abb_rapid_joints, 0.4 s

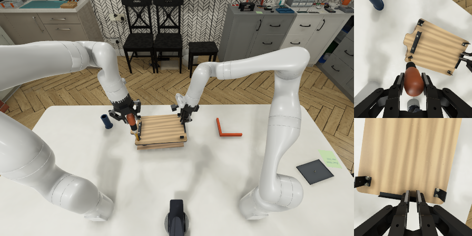R joints 166 -60 109 96 50 59 37, 484 -40 869, -7 25 -97, 97 25 0, 14. L joints 18 4 -1 110 -4 62 -42, 373 203 1028, 4 -8 -100, 42 -90 9, 36. Camera -84 -1 1581, 63 -1 -77, -1 -100 0
T_ROB_R: MoveAbsJ [166.3,-59.6,108.9,95.5,50.0,58.7,37.1], vmax, fine, tool0;
T_ROB_R: g_MoveTo 14.0;
T_ROB_L: MoveAbsJ [17.6,4.1,-0.9,110.5,-4.2,61.6,-41.6], vmax, fine, tool0;
T_ROB_L: g_MoveTo 36.5;

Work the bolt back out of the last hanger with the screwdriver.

T_ROB_R: MoveAbsJ [166.3,-58.2,108.4,94.7,48.3,59.8,38.0], vmax, fine, tool0;
T_ROB_R: g_MoveTo 14.2;
T_ROB_L: MoveAbsJ [18.2,4.4,-1.2,109.9,-3.3,62.3,-42.9], vmax, fine, tool0;
T_ROB_L: g_MoveTo 0.0;
